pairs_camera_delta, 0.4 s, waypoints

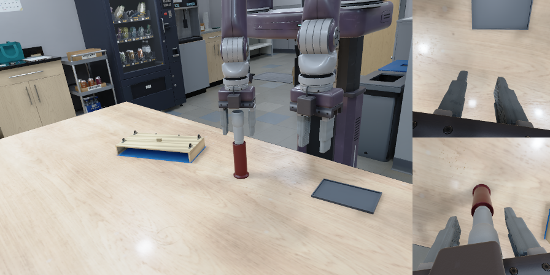R 93 -21 896, 9 92 37, -95 -3 30, 66. L 238 12 685, 10 91 39, 67 23 -71, 40. Base. Camera 487, -10 -92 -39

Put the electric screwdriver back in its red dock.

R: position x=-4 y=-52 z=-22 rotation rx=+0.1 ry=+0.0 rz=+0.0 | L: position x=+0 y=+0 z=+0 rotation rx=+0.0 ry=-0.1 rz=+0.1 | base forward=+0 left=+0 turn_left=+0.0
